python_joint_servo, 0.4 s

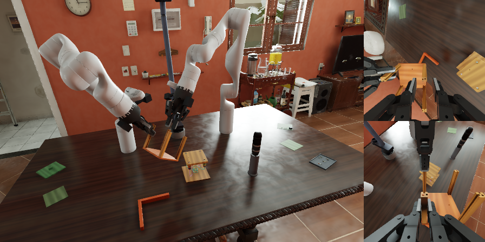R joints -34 40 -58 75 -1 89 101, 477 -216 320, -29 50 -82, 87 50 0, 10. L joints 20 19 -36 98 10 32 93, 418 -112 310, 28 -50 -82, -41 71 -57, 32. Camera 1140 -254 665, -87 22 -43, 27 96 -5
right.servo_j([-0.600, 0.705, -1.017, 1.305, -0.013, 1.549, 1.766])
right.gripper.move(0.010)
left.servo_j([0.344, 0.325, -0.624, 1.718, 0.175, 0.552, 1.618])
left.gripper.move(0.032)

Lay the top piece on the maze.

right.servo_j([-0.601, 0.705, -1.017, 1.305, -0.014, 1.549, 1.767])
right.gripper.move(0.000)
left.servo_j([0.395, 0.379, -0.585, 1.722, 0.223, 0.495, 1.581])
